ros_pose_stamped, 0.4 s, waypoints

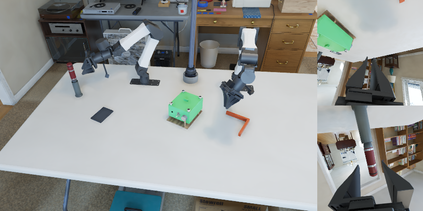R 220 -632 170, 42 -88 -24, 90 43 0, 60. L 467 208 177, 32 -56 -76, 87 50 0, 14. Camera 1448 96 979, -75 -17 -64, -18 98 -5
right_pose: {position: {x: 0.2197, y: -0.6322, z: 0.1702}, orientation: {x: 0.422, y: 0.665, z: -0.329, w: 0.522}}
right_gripper: {position: 0.0604}
left_pose: {position: {x: 0.4673, y: 0.2085, z: 0.1766}, orientation: {x: 0.472, y: 0.811, z: -0.172, w: 0.300}}
left_gripper: {position: 0.0141}

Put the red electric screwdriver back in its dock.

right_pose: {position: {x: 0.2186, y: -0.6300, z: 0.1698}, orientation: {x: 0.422, y: 0.666, z: -0.328, w: 0.521}}
left_pose: {position: {x: 0.4671, y: 0.2086, z: 0.1765}, orientation: {x: 0.472, y: 0.811, z: -0.172, w: 0.300}}
